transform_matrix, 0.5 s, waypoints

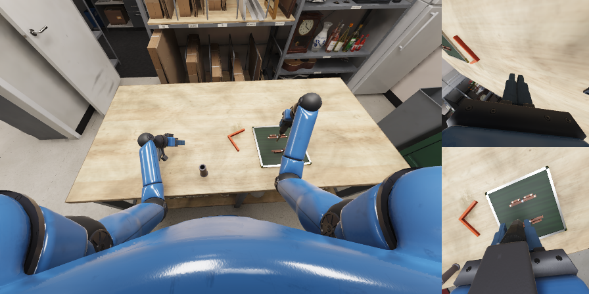R 581 -371 231, 33 -5 -94, -17 -99 0, 37. L 589 203 87, 40 -53 -74, 34 84 -42, 5. Base. Camera 99 -4 829, 52 -3 -86, -6 -100 0
right matrix: 0.928 -0.167 0.334 0.581 -0.158 -0.986 -0.054 -0.371 0.339 -0.003 -0.941 0.231; gripper: 0.037
left matrix: -0.851 0.340 0.400 0.589 0.084 0.841 -0.535 0.203 -0.518 -0.421 -0.744 0.087; gripper: 0.005
base: 0.000 0.000 0.000

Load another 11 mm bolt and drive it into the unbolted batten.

right matrix: 0.926 -0.169 0.337 0.554 -0.157 -0.986 -0.062 -0.467 0.343 0.004 -0.939 0.205; gripper: 0.027
left matrix: -0.595 0.747 0.298 0.567 0.675 0.665 -0.320 0.260 -0.437 0.011 -0.899 0.071; gripper: 0.008
